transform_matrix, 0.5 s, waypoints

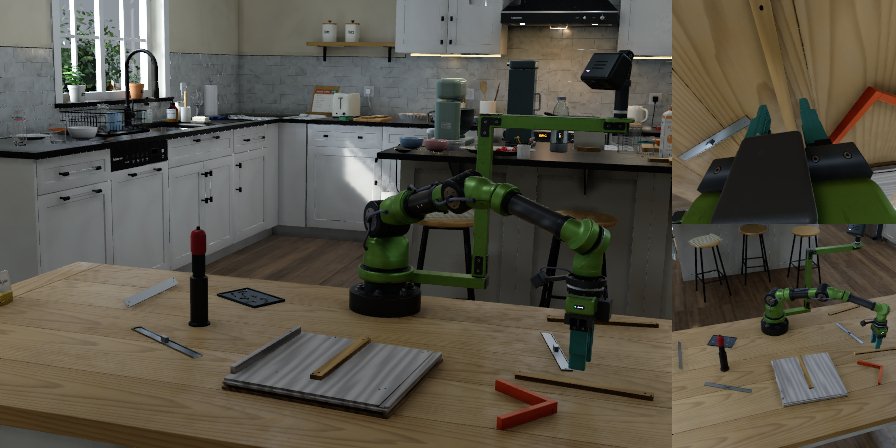R 378 465 815, -1 -1 -100, 99 -14 -1, 43. Camera 1947 514 1327, -93 -31 -18, -31 95 2
matrix: 0.140 0.990 -0.007 0.378 0.990 -0.140 -0.006 0.465 -0.007 -0.006 -1.000 0.815; gripper: 0.043

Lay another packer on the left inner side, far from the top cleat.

matrix: 0.116 0.993 -0.007 0.379 0.993 -0.116 -0.007 0.473 -0.008 -0.006 -1.000 0.806
